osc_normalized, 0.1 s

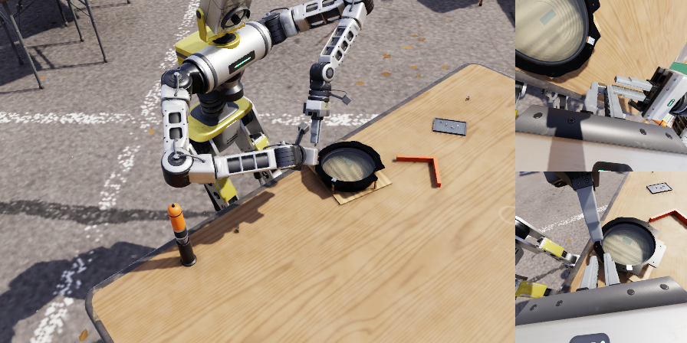R 406 -32 161, -21 78 -59, 94 33 11, 12. L 386 21 172, 27 -52 -81, 23 -78 58, 13. Base. Camera 1128 -946 1188, -53 50 -68, 74 67 -8

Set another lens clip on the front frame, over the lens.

[-0.003, -0.105, 0.016, 0.000, 0.000, 0.000, 0.78, 0.004, 0.025, -0.031, 0.052, 0.061, 0.043, 0.84, 0.000, 0.000, 0.000]
